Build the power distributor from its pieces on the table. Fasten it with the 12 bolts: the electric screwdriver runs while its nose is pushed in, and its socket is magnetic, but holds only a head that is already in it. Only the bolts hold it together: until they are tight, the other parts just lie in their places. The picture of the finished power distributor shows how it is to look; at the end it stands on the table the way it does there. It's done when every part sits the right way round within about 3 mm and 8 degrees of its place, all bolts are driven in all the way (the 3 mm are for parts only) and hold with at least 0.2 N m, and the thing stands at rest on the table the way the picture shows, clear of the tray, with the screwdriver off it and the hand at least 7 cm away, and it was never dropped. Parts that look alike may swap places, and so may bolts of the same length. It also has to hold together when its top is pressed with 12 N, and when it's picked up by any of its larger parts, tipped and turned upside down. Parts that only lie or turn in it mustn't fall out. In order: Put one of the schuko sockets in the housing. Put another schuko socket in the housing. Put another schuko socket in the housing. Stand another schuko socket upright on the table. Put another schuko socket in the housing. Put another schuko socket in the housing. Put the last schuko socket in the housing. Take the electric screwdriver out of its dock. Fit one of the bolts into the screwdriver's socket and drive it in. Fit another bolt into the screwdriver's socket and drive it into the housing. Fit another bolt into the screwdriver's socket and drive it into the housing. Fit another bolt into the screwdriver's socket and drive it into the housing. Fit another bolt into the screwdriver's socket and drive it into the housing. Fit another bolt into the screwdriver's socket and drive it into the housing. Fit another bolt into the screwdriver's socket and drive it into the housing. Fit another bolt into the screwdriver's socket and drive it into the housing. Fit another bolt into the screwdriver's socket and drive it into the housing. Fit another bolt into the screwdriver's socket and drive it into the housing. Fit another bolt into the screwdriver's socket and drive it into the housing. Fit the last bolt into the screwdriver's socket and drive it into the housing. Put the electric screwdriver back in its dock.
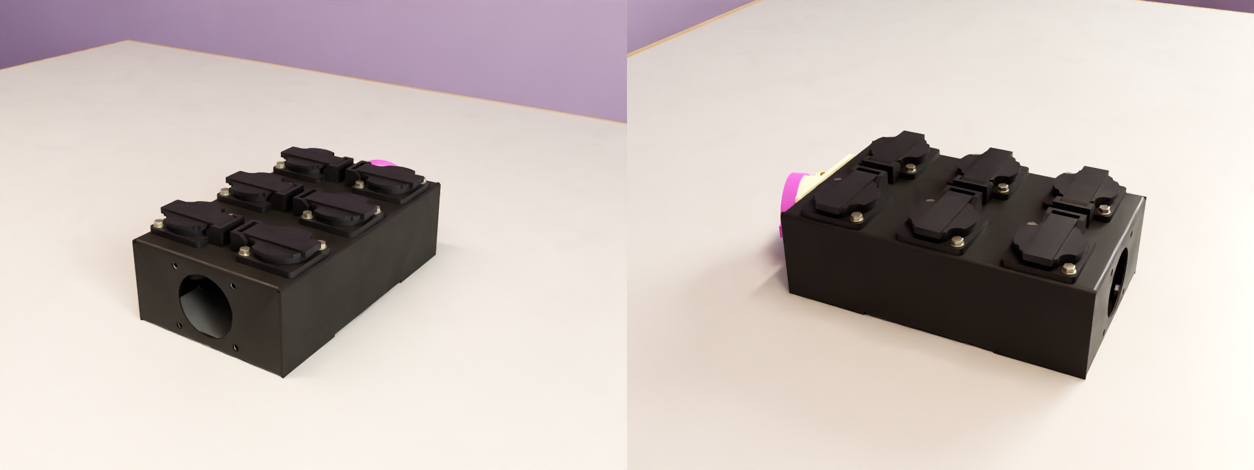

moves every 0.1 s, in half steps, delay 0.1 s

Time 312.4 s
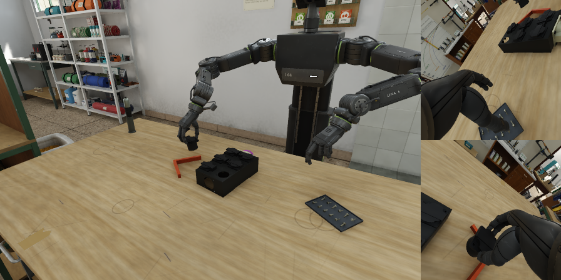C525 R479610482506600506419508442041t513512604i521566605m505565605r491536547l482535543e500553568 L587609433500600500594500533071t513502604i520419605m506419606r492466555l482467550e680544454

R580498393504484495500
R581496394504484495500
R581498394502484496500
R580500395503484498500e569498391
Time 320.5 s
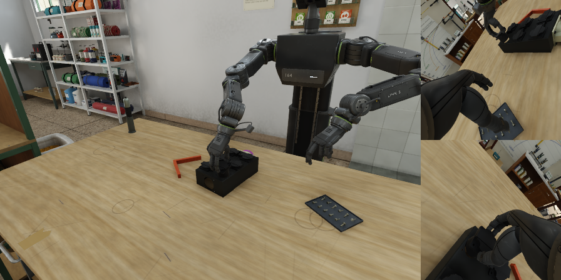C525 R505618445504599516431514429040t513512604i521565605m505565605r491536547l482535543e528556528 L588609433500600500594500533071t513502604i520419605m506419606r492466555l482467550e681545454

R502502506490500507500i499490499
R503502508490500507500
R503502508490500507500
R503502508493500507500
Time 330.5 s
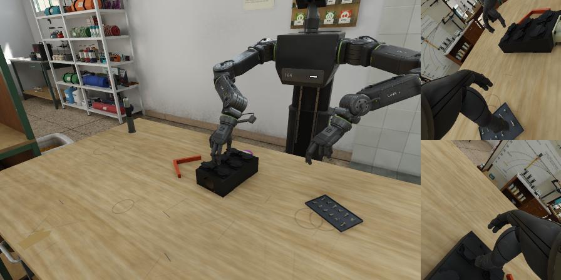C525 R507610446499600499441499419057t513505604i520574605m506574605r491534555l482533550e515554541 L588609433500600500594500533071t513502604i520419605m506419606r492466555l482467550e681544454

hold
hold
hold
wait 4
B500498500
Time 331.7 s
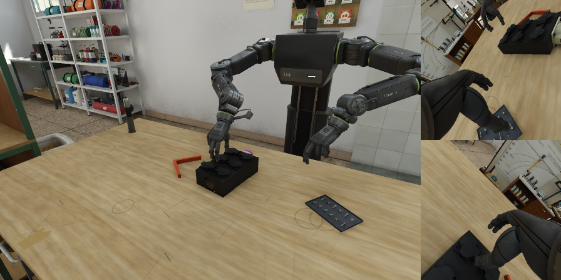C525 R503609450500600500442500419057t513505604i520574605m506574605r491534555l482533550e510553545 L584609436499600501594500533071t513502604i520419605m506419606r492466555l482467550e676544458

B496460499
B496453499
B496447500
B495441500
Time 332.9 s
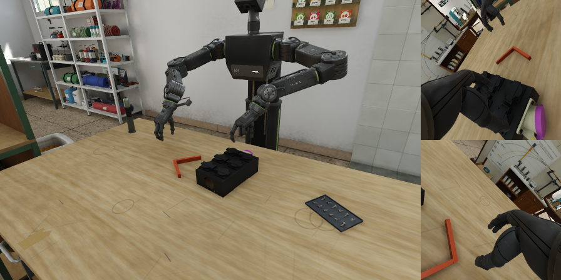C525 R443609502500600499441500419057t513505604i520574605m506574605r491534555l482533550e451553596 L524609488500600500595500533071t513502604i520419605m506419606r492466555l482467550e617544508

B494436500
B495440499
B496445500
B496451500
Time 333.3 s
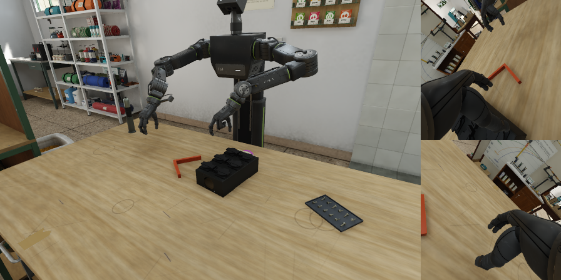C525 R423609519500600499441500419057t513505604i520574605m506574605r491534555l482533550e431553613 L504609505500600500595500533071t513502604i520419605m506419606r492466555l482467550e597544525

B496458500
B497466499
B498474499
B498483500
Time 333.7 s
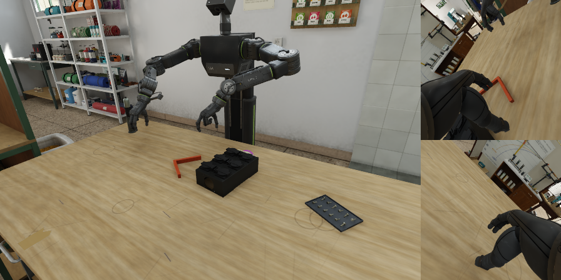C525 R410609530500600499441500419057t513505604i520574605m506574605r491534555l482533550e420553623 L491609516500600500595500532071t513502604i520419605m506419606r492466555l482467550e585544535

B499491500
hold
hold
hold
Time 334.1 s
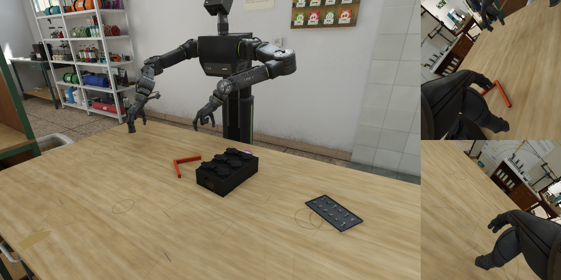C525 R410609530500600499441500419057t513505604i520574605m506574605r491534555l482533550e418553625 L491609516500600500595500532071t513502604i520419605m506419606r492466555l482467550e584544537

hold
hold
hold
hold
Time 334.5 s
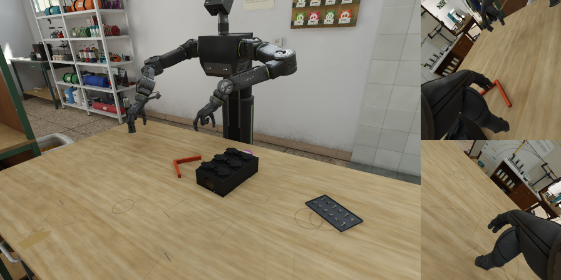C525 R410609531500600499441500419057t513505604i520574605m506574605r491534555l482533550e418553625 L491609516500600500595500532071t513502604i520419605m506419606r492466555l482467550e584544537

hold
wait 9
Rt500497501i499504501m499502501r500499502
Rt500492500i498508500m499507501r500498515l501497507
Rt500488499i498510500m498512501r498516539l500505528
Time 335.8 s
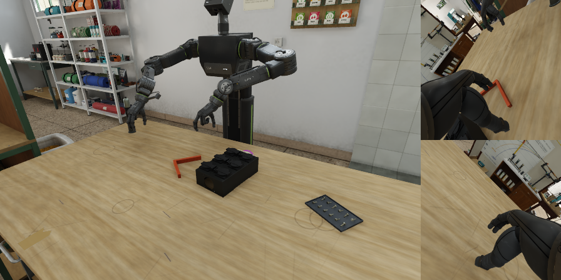C525 R410609531500600499441500419060t512503605i520577606m505575605r492533557l482532550e418553625 L491609516500600500595500532071t513502604i520419605m506419606r492466555l482467550e584544537

Rt500488498i498508499m498513500r495547544l496530540
Ri499507498m499509499r498550530l492553528
Rr500537508l495545510
Rr502519499l498526497
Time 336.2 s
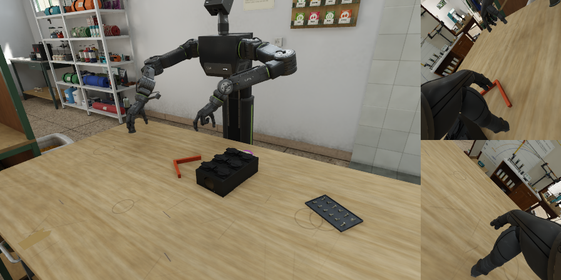C525 R410609531500600499441500419081t512490603i518585605m503589605r488576604l478569592e418553625 L491609516500600500595500532071t513502604i520419605m506419606r492466555l482467550e584544537

Rr501510498l500510496
Rr500506499l500506497
hold
hold
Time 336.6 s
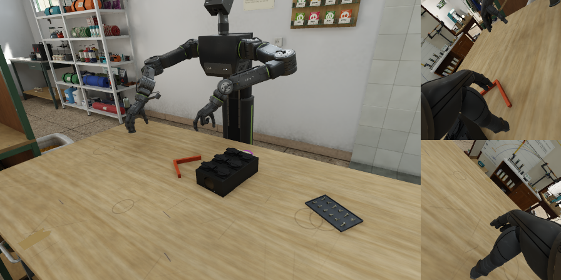C525 R410609531500600499441500419081t512489603i518586605m503589605r490590602l477586587e418553625 L491609516500600500595500532071t513502604i520419605m506419606r492466555l482467550e584544537

hold
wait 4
R499498506
R497500522506492508500
R492502546513484521500
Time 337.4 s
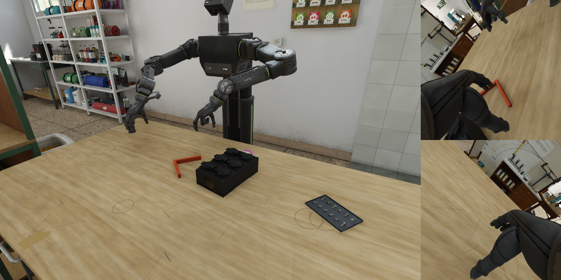C525 R410609531499600500442500419081t512489603i518586605m503589605r490590602l477587586e418553625 L491609516500600500595500532071t513502604i520419605m506419606r492466555l482467550e584544537

R487504577522472533500
R480506604529462546500
R479508623532456556500
R477510631531454562500e452478580
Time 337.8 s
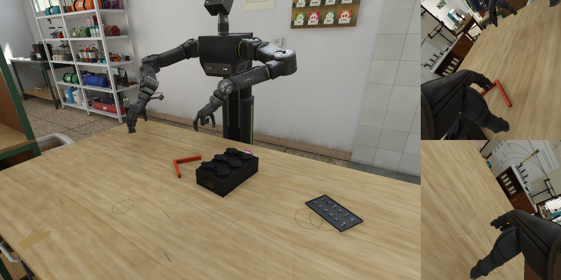C525 R406610546474596511459499409081t512489603i518586605m503589605r490590602l477587586e411551635 L491609516500600500595500532071t513502604i520419605m506419606r492466555l482467550e584544537

R477510634529454563500
R475508635526454565500
R475510638521454566500
R476512639517454567500
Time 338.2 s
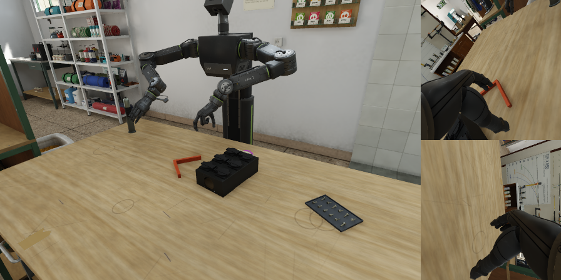C525 R401611568437577511484502401081t512489603i518586605m504589605r490590602l477588586e404548651 L491609516500600500595500532071t513502604i520419605m506419606r492466555l482467550e584545537

R477512641513454568500e479498613
R477512641510454567500
R477516641505454568500e498516636
R476518639501456569500e513528652
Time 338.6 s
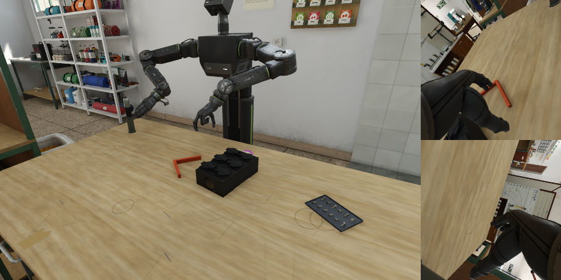C525 R395612593410542491513507401081t512489603i518587605m504589605r489590602l477588586e401549672 L491609516500600500595500532071t513502604i520419605m506419606r492466555l482467550e584544537

R475518638495456568500
R472516630493458565500e530512635
R468514595494466549500
R466510552498478531500
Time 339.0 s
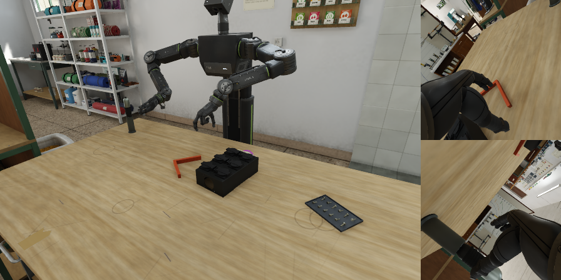C525 R391613611405513471530510405081t512489603i518587605m504589605r490590602l477588586e405552694 L490609517500600500595500532071t513502604i520419605m506419606r492466555l482467550e584544537

R473506517499490516500
hold
R496500501
hold
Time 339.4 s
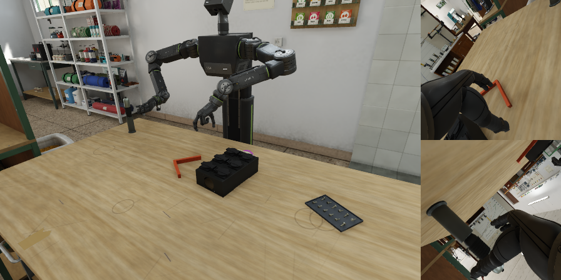C525 R387614613406506467534512407081t512489603i518587605m504589605r489590602l477588586e405552696 L490609516500600500595500532071t513502604i520419605m506419606r492466555l482467550e583544537

hold
hold
hold
hold
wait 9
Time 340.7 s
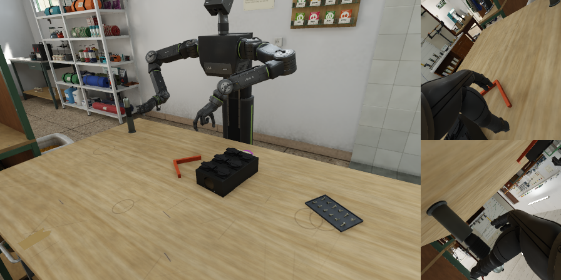C525 R387614613406506467533512407081t512489603i518588605m504589605r489590602l477588586e405552696 L490609516500600500595500532071t513502604i520419605m506419606r492466555l482467550e583544537

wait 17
R493500498
R473504490
R450508480499500498500
R431512474
R424510471498500497500
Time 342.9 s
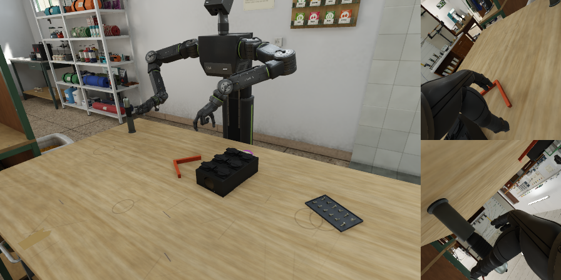C525 R380615610406506467534511406081t512489603i518588605m504589605r489590602l477588586e405552694 L490609516500600500595500532071t513502604i520419605m506419606r492466555l482467550e583544537

R426506470
R434504474
R445504479
R454504484
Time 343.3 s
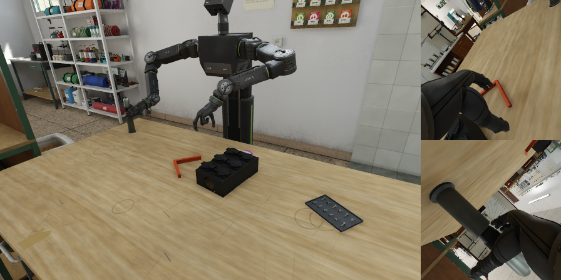C525 R370617606406507467534510406081t512489603i518588605m504589605r489590602l477588586e404553690 L490609516500600500595500532071t513502604i520419605m506419606r492466555l482467550e584544537

R464502489
R475500493
hold
hold
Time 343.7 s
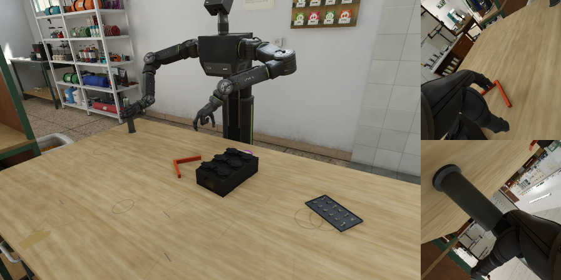C525 R364617603406507467534510406081t512489603i518588605m504589605r489590602l477588586e404554688 L490609516500600500595500532071t513502604i520419605m506419606r492466555l482467550e584544537

R500498500
Rt500509501i500495500m500495500r500495500l500497502
Rt500515501i500490500m500489500r500490500l500493504
Rt500516501i500489500m500487500r500488500l500491504
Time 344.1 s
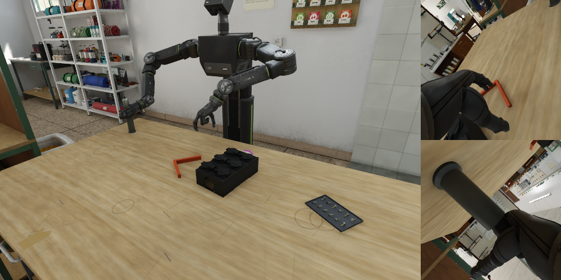C525 R363617603406507467534510406074t513497604i517582606m504584605r490585602l477585588e404554688 L490609516500600500595500532071t513502604i520419605m506419606r492466555l482467550e584544537

Rt500513500i500493499m500487500r500488500l500490504
Rt500506500i500492499m500489500r500488500l500491502
Rt500505500i500495500m500495500r500495500l500492501
Rt500502500i500495500m500496500r500495500
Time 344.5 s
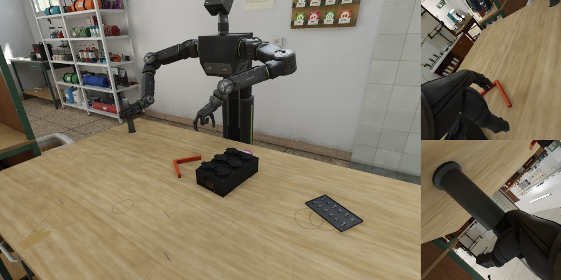C525 R363617603406507467534510406050t513508604i517572605m504571605r490572602l477573591e403554688 L490609516500600500595500532071t513502604i520419605m506419606r492466555l482467550e583544537

Rt500505500i500499500m499500500
Rt501511499i500496500m500498500
Rt501517498i500493500m500496500
Rt500497500i500499500m500499500
